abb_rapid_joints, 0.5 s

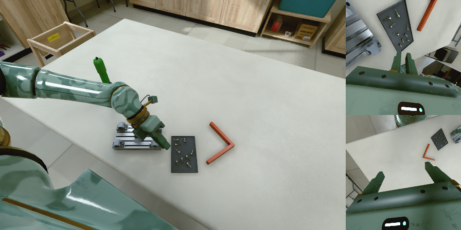R joints 134 45 -91 113 -101 128 -154, 369 -183 467, 1 0 -100, 0 100 0, 110. L joints 60 70 -87 118 -95 47 13, 352 198 91, 1 -63 -77, -12 -77 63, 13. Torso joints 334. Base. Camera 132 38 603, 53 31 -79, 50 -87 0
T_ROB_R: MoveAbsJ [133.9,44.7,-90.8,113.0,-101.3,127.8,-153.7], vmax, fine, tool0;
T_ROB_R: g_MoveTo 110.0;
T_ROB_L: MoveAbsJ [59.5,69.8,-87.4,117.9,-95.3,46.8,12.6], vmax, fine, tool0;
T_ROB_L: g_MoveTo 13.1;
Set_torso [334.3];
Set_base [0.0,0.0,0.0];

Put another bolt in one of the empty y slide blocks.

T_ROB_L: MoveAbsJ [63.0,60.9,-88.6,115.9,-101.9,53.7,54.7], vmax, fine, tool0;
